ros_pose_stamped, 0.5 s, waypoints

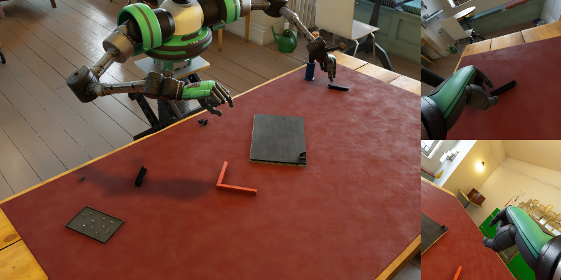R 589 -253 1045, 50 45 -74, 49 57 66, 18, tips 16 24 124, 15 70 125, 6 44 74, -10 41 66, -21 39 59. L 443 551 823, 28 13 -95, 37 -93 -2, 13, tips 15 -27 125, 15 -66 125, 7 -43 74, -10 -40 66, -21 -39 60. Base. Camera 1410 -1023 1720, -62 54 -58, 66 75 0
right_pose: {position: {x: 0.5895, y: -0.2533, z: 1.0447}, orientation: {x: 0.340, y: 0.870, z: 0.319, w: 0.160}}
right_gripper: {position: 0.0179}
right_thumb: {thumb_x: 0.0156, thumb_y: 0.0238, thumb_z: 0.1242}
right_index: {index_x: 0.0147, index_y: 0.0696, index_z: 0.1252}
right_middle: {middle_x: 0.0061, middle_y: 0.0438, middle_z: 0.0739}
right_ring: {ring_x: -0.0096, ring_y: 0.0407, ring_z: 0.0657}
right_little: {little_x: -0.0215, little_y: 0.0387, little_z: 0.0594}
left_pose: {position: {x: 0.4434, y: 0.5511, z: 0.8235}, orientation: {x: -0.970, y: -0.187, z: -0.149, w: 0.037}}
left_gripper: {position: 0.0125}
left_thumb: {thumb_x: 0.0153, thumb_y: -0.0272, thumb_z: 0.1247}
left_index: {index_x: 0.0153, index_y: -0.0662, index_z: 0.1252}
left_middle: {middle_x: 0.0066, middle_y: -0.0433, middle_z: 0.0739}
left_ring: {ring_x: -0.0097, ring_y: -0.0400, ring_z: 0.0663}
left_little: {little_x: -0.0211, little_y: -0.0392, little_z: 0.0597}
base: {forward: 0.0000, left: 0.0000, turn_left: 0.000}

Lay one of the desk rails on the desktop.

right_pose: {position: {x: 0.5896, y: -0.2535, z: 1.0445}, orientation: {x: 0.340, y: 0.870, z: 0.319, w: 0.160}}
right_gripper: {position: 0.0184}
right_thumb: {thumb_x: 0.0154, thumb_y: 0.0236, thumb_z: 0.1242}
right_index: {index_x: 0.0147, index_y: 0.0694, index_z: 0.1252}
right_middle: {middle_x: 0.0061, middle_y: 0.0438, middle_z: 0.0740}
right_ring: {ring_x: -0.0096, ring_y: 0.0408, ring_z: 0.0658}
right_little: {little_x: -0.0214, little_y: 0.0387, little_z: 0.0594}
left_pose: {position: {x: 0.4379, y: 0.5629, z: 0.8231}, orientation: {x: -0.963, y: -0.218, z: -0.153, w: 0.035}}
left_gripper: {position: 0.0121}
left_thumb: {thumb_x: 0.0154, thumb_y: -0.0273, thumb_z: 0.1247}
left_index: {index_x: 0.0151, index_y: -0.0662, index_z: 0.1260}
left_middle: {middle_x: 0.0066, middle_y: -0.0433, middle_z: 0.0737}
left_ring: {ring_x: -0.0097, ring_y: -0.0400, ring_z: 0.0664}
left_little: {little_x: -0.0211, little_y: -0.0392, little_z: 0.0600}
base: {forward: 0.0000, left: -0.0001, turn_left: 0.000}
